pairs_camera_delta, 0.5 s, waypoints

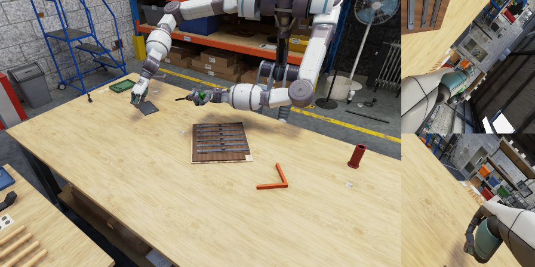R -358 -153 1475, -22 82 52, -40 41 -82, 0, tips 23 50 133, 28 64 135, 9 55 83. L -33 -230 1222, -45 -52 -72, 35 -85 39, 0, tips 86 -117 98, 31 -58 102, 7 -52 93. Base. Camera 844, -3 -80 -60

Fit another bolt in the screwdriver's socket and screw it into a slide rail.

R: position x=+20 y=-5 z=+24 rotation rx=+8.4 ry=+13.3 rz=-4.6 thumb thumb_x=+1 thumb_y=+3 thumb_z=-2 index index_x=+0 index_y=-1 index_z=-1 middle middle_x=+0 middle_y=+0 middle_z=+0 | L: position x=+0 y=-1 z=-1 rotation rx=+0.2 ry=+0.0 rz=+0.0 thumb thumb_x=-3 thumb_y=-1 thumb_z=+0 index index_x=+0 index_y=+0 index_z=-3 middle middle_x=+0 middle_y=+0 middle_z=-4 | base forward=+0 left=+0 turn_left=+0.0
